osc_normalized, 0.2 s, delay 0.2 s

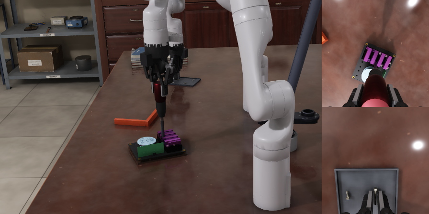R 383 -684 788, 0 0 -100, -33 -94 0, 7. L 374 16 977, 0 -1 -100, -71 70 -1, 37. Camera 175 1571 1524, 12 -92 -36, -99 -10 -7

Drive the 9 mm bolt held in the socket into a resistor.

[0.000, 0.000, 0.000, 0.000, 0.000, 0.000, 0.80, -0.010, 0.007, -0.004, 0.000, 0.000, 0.000, 1.00]
